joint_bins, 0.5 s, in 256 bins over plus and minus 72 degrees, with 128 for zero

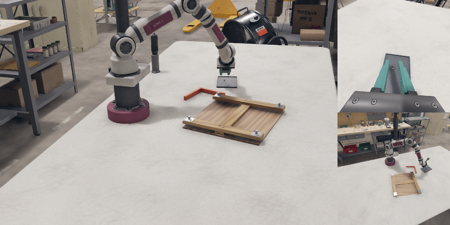R joints -40 59 88 72 50 32, 304 473 805, -16 75 -64, 98 22 0, 25. Camera 624 -1317 1419, -30 86 -41, 95 31 -4

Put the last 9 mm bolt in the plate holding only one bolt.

129 133 121 118 134 128 38
